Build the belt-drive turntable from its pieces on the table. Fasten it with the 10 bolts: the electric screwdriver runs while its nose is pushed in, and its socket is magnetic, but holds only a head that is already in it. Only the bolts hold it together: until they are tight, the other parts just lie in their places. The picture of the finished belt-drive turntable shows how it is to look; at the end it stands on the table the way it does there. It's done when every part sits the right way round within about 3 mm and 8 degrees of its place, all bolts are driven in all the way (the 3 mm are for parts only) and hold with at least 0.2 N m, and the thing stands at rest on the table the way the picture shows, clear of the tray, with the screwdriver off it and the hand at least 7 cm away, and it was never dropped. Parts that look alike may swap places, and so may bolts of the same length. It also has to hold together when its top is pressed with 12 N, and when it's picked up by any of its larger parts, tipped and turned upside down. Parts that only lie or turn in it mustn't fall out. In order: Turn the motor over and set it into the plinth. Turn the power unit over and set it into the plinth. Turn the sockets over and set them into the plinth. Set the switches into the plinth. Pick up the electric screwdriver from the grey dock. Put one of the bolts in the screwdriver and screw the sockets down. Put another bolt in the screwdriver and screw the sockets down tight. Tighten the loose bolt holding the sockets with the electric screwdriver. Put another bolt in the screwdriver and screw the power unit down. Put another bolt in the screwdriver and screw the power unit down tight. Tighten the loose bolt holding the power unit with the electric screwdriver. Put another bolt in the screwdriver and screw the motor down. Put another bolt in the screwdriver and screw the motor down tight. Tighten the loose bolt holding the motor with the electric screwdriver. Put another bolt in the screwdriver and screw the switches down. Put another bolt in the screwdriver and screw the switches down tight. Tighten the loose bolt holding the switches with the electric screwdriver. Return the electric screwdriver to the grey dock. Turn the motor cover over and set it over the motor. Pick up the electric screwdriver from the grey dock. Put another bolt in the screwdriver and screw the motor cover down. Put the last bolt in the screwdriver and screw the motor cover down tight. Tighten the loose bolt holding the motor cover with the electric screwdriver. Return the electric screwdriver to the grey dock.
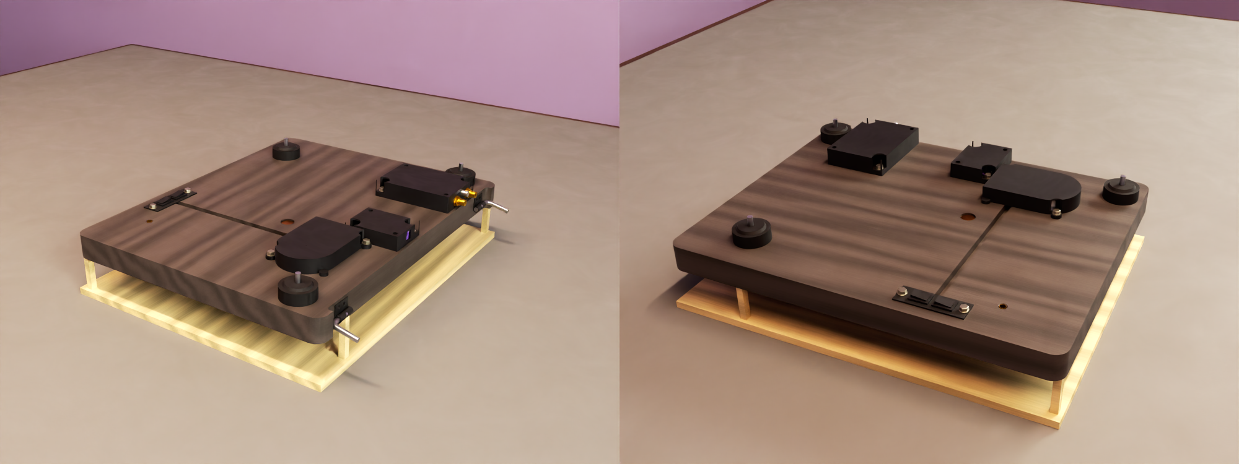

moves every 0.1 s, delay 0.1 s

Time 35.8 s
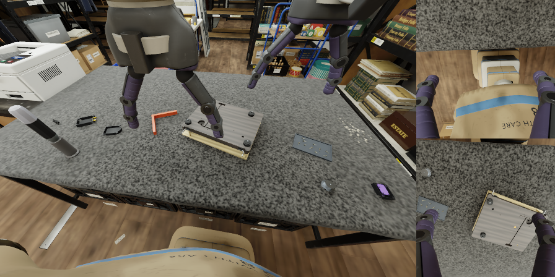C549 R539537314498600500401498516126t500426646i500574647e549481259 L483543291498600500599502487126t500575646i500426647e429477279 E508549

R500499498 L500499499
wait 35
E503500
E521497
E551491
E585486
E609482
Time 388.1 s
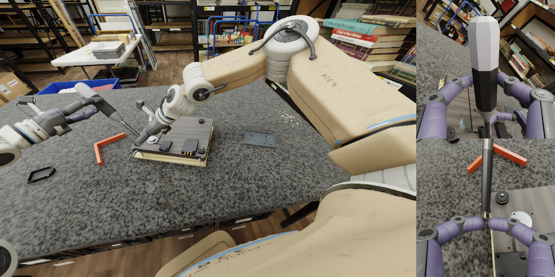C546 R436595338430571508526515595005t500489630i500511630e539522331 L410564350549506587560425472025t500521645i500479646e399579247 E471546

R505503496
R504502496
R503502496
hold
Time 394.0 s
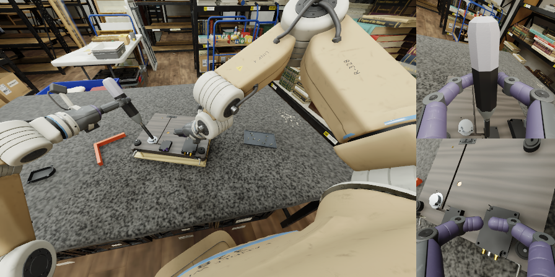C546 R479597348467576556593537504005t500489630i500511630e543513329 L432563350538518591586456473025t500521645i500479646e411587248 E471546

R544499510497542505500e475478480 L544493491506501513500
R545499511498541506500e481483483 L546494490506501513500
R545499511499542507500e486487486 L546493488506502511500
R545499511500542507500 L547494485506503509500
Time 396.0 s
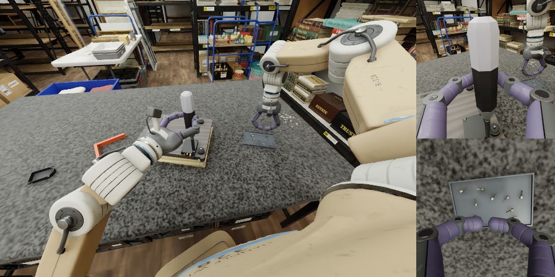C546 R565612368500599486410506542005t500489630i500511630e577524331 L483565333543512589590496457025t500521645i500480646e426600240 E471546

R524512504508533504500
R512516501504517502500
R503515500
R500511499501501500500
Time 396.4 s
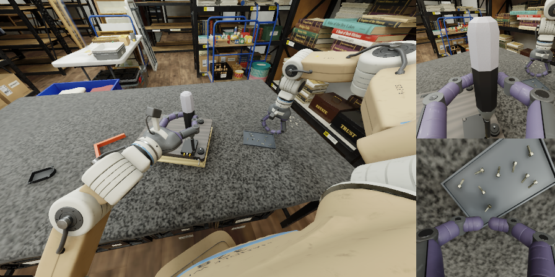C546 R573619370492600496433497575005t500489630i500511630e592530326 L483565333543512589590496457025t500521645i500480646e425600240 E471546

R499506498
hold
hold
hold
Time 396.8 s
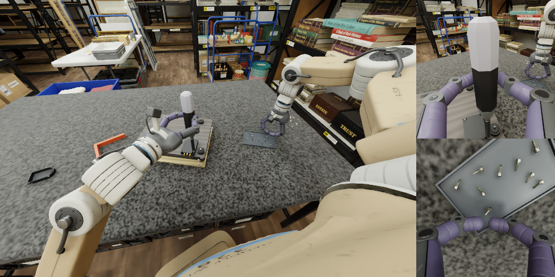C546 R573622370492600497434496575005t500489630i500511630e593532326 L483565333543512589590496457025t500521645i500480646e425600240 E471546

hold
hold
hold
hold
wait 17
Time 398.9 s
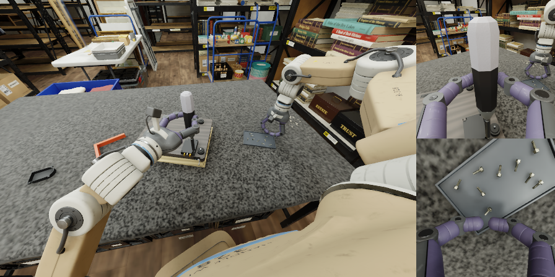C546 R573622370492600497434496575005t500489630i500511630e593532326 L483565333543512589590496457025t500521645i500480646e426600240 E471546

hold
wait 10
L499500499
L498504499
L498506499
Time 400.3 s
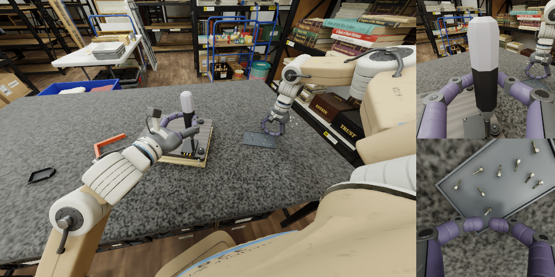C546 R573622370492600497434496575005t500489630i500511630e593532326 L483566334543512589590496457025t500521645i500480646e425600239 E471546

L499505499
L500502499
hold
hold
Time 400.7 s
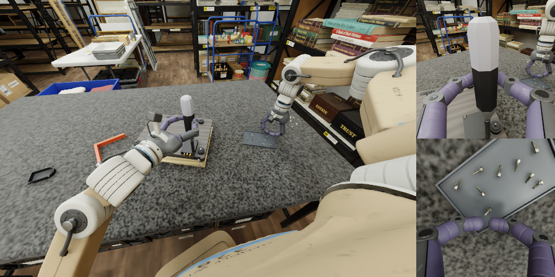C546 R573622370492600497434496575005t500489630i500511630e593532326 L483569334543512589590496457025t500521645i500480646e425601238 E471546

L499498498
hold
hold
hold
hold
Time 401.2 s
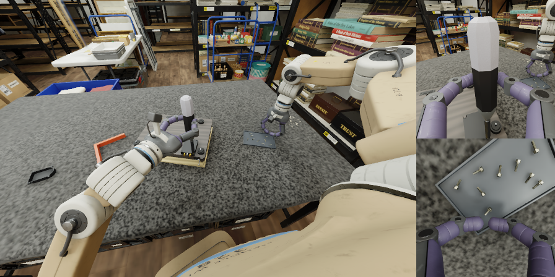C546 R573622370492600497434496575005t500489630i500511630e593532326 L483569334543512589590496457025t500521645i500480646e425601238 E471546

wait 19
L500498498
hold
L500499498
hold
L500499498
L500499498
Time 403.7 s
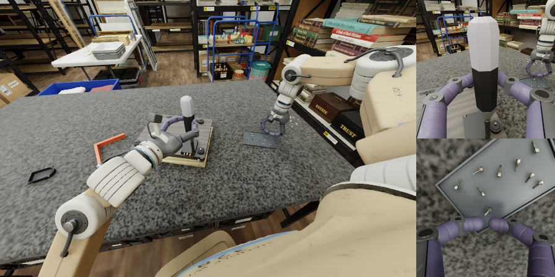C546 R573622370492600497434496575005t500489630i500511630e593532326 L483569334543512589590496457025t500521645i500480646e425601237 E471546

L499500498
hold
L500498498
L500498499
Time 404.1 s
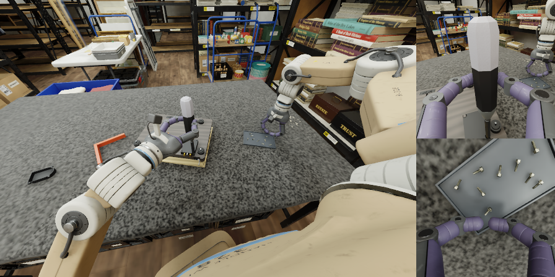C546 R573622370492600497434496575005t500489630i500511630e593532326 L483569334543512589590496457025t500521645i500480646e425602237 E471546

hold
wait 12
L500497498
L500495498
hold
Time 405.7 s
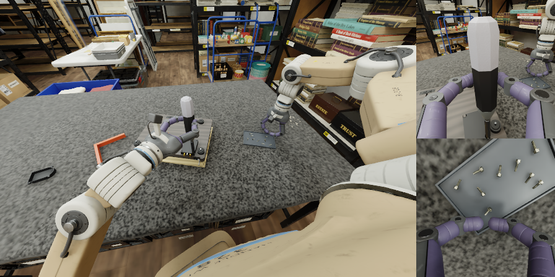C546 R573622370492600497434496575005t500489630i500511630e593532326 L483569334543512589590496457025t500521645i500480646e425601237 E471546

L499497499
hold
hold
hold
hold
hold
hold
hold
hold
hold
hold
hold
hold
Li500544474
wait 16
L500499498
hold
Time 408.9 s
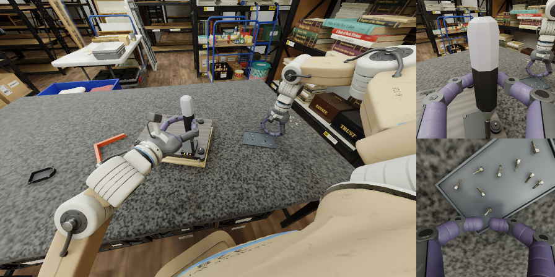C546 R573622370492600497434496575005t500489630i500511630e593532326 L483569334543512589590496457025t500521645i500479646e425601238 E471546

L500499498
hold
L499499498
L499499498
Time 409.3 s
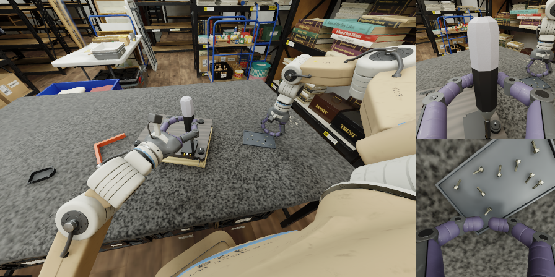C546 R573622370492600497434496575005t500489630i500511630e593532326 L483569334543512589590496457025t500521645i500479646e425601237 E471546

L500499499
L500499499
L500500499
hold
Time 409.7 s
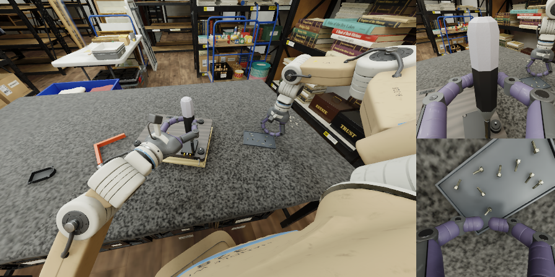C546 R573622370492600497434496575005t500489630i500511630e593532326 L483570334543512589590496457025t500521645i500479646e425602237 E471546

L500499498
L499500498
hold
L500498499
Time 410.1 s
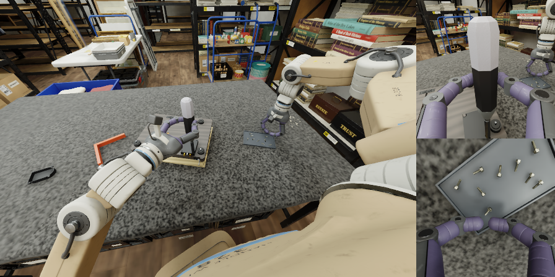C546 R573622370492600497434496575005t500489630i500511630e593532326 L483570334543512589590496457025t500521645i500479646e425602237 E471546

hold
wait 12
L499499499
L499501499
L499502498
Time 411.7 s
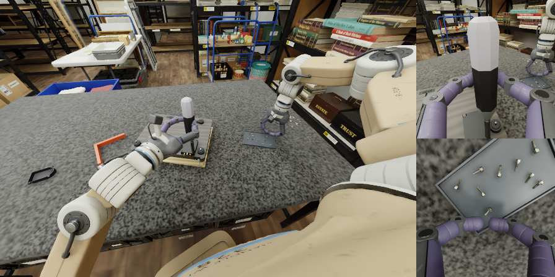C546 R573622370492600497434496575005t500489630i500511630e593532326 L483570334543512589590496457025t500521645i500479646e425602237 E471546

L500503498
L500503499t500470485
hold
hold
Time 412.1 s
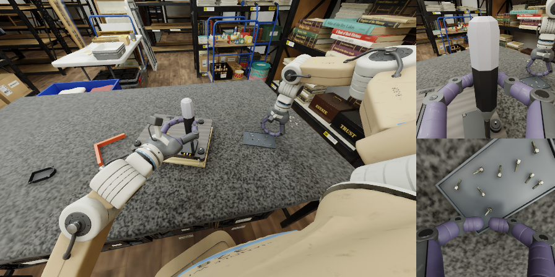C546 R573622371492600497434496575005t500489630i500511630e593532327 L483571334543511589590496457025t500521645i500479646e425602236 E471546

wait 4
L499501499
hold
hold
L500501498
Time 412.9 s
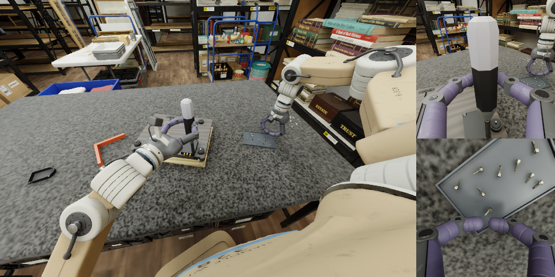C546 R573622371492600497434496575005t500489630i500511630e593532326 L483571334543511589590496457025t500521645i500479646e425602236 E471546

hold
hold
hold
hold
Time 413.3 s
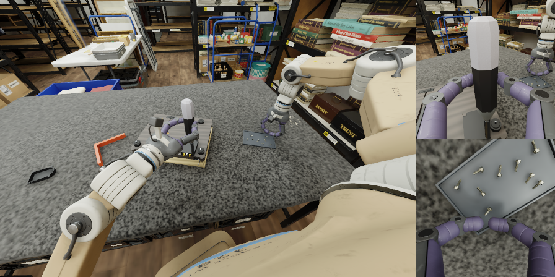C546 R573622371492600497434496575005t500489630i500511630e593532326 L483571334543511589590496457025t500521645i500479646e425602236 E471546

hold
L499502499
hold
hold
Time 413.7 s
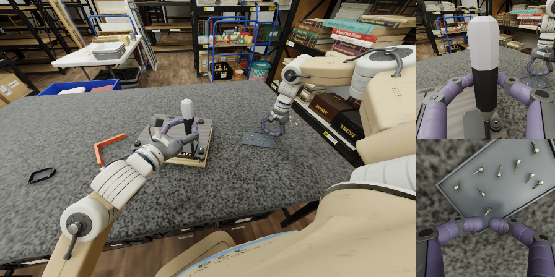C546 R573622371492600497434496575005t500489630i500511630e593532326 L483572334543511589590496457025t500521645i500479646e425603236 E471546

hold
hold
hold
L500502498
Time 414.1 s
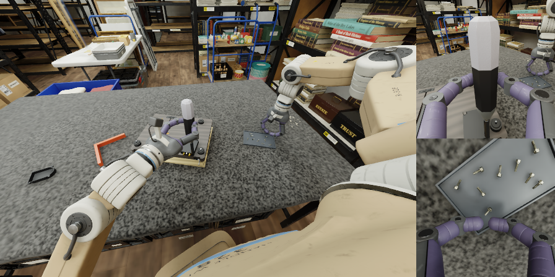C546 R573622371492600497434496575005t500489630i500511630e593532327 L483572334543511589590496457025t500521645i500479646e425603236 E471546

hold
hold
hold
hold
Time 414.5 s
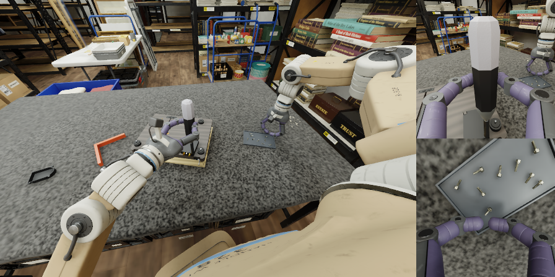C546 R573622371492600497434496575005t500489630i500511630e593532327 L483572334543511589590496457025t500521645i500479646e425603236 E471546

hold
L499502499
hold
L499502499
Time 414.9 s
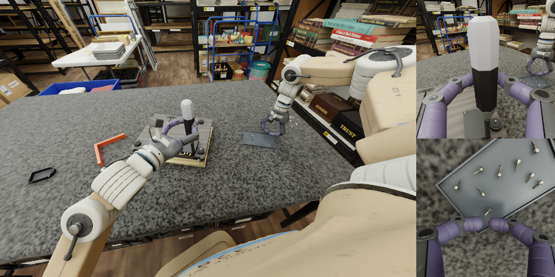C546 R573622371492600497434496575005t500489630i500511630e593532327 L483572334543511589590496457025t500521645i500479646e425603236 E471546

hold
hold
hold
hold
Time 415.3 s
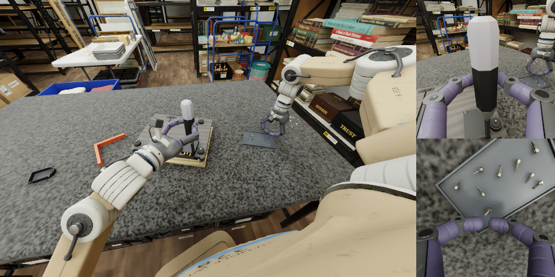C546 R573622371492600497434496575005t500489630i500511630e593532327 L483572334543511589590496457025t500521645i500479646e425603235 E471546

hold
L499502499
hold
hold
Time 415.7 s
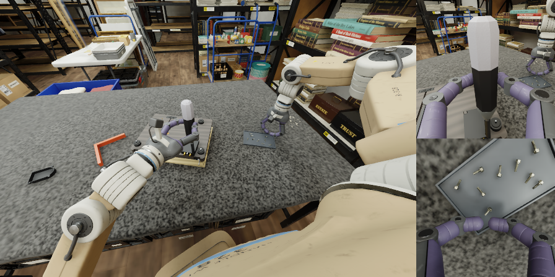C546 R573622371492600497434496575005t500489630i500511630e593532327 L483572334543511589590496457025t500521645i500479646e425603235 E471546

hold
hold
hold
hold
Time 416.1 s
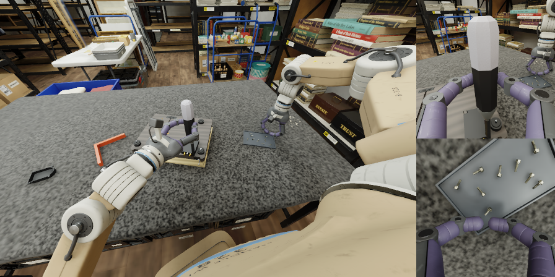C546 R573622371492600497434496575005t500489630i500511630e593532327 L483572334543511589590496457025t500521645i500479646e425603235 E471546

hold
hold
hold
hold
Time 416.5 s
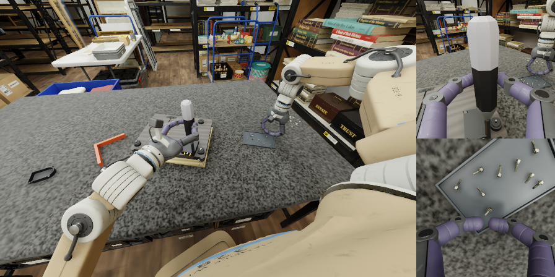C546 R573622371492600497434496575005t500489630i500511630e593532326 L483572334543511589590496457025t500521645i500479646e425603235 E471546

hold
hold
hold
hold
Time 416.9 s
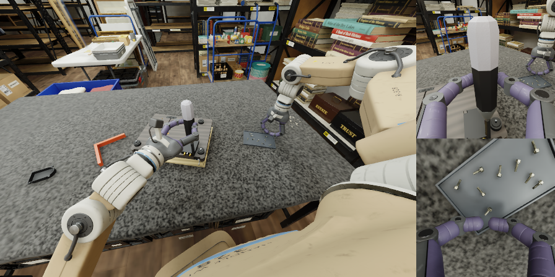C546 R573622371492600497434496575005t500489630i500511630e593532326 L483572334543511589590496457025t500521645i500479646e425603235 E471546

hold
hold
hold
hold
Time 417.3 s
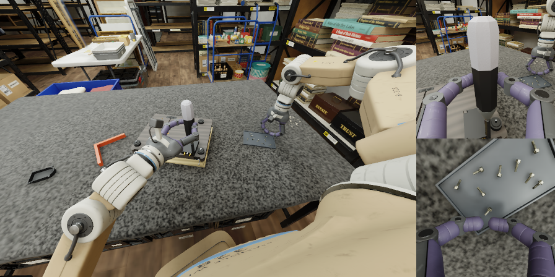C546 R573622371492600497434496575005t500489630i500511630e593532326 L483572334543511589590496457025t500521645i500479646e425603235 E471546

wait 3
L500499499
L500494499
L499487499
L499479498
